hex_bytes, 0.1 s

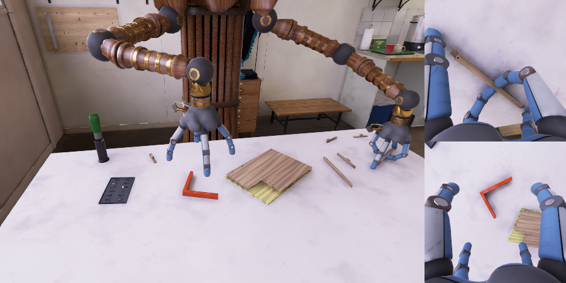R -31 462 756, 0 100 0, 98 0 19, 195, tips 0 -110 179, 109 0 179, 0 109 179, -109 0 179. L 812 626 1008, 1 100 1, -65 0 76, 7, tips 0 13 161, 136 0 166, 0 -14 161, -131 0 169. Base. Camera 629, 1 48 88, 100 -1 0

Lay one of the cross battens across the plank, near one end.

8008008008008008000008008008008008008008008008008008008008087FE7E0800800800FFF800800800800800800800800800800800800800800800
